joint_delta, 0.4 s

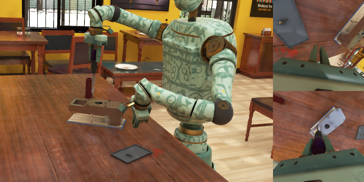R joints 119 41 -100 103 140 -109 65, 485 -191 1062, 1 0 -100, -49 87 0, 35. L joints 41 48 -41 111 115 -102 -108, 414 179 866, -11 -50 -86, -6 -86 51, 11. Torso joints 302. Base. Camera 1017 1432 1423, -41 -87 -29, -91 41 8

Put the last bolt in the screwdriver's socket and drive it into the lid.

R501500500499502501502490 L576471435455465358358500
